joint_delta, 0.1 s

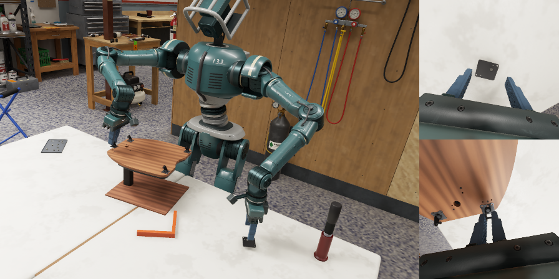R joints 92 30 -104 93 -98 88 -36, 492 -167 229, 5 -24 -97, 99 17 1, 11. L joints 69 63 -101 80 -93 59 -40, 442 434 66, -1 -1 -100, -85 -53 1, 66. Torso joints 475. Base. Camera 1336 731 808, -80 -44 -41, -52 85 10

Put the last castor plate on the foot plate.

R502495496496500510496489 L496501499497490494478500 T499
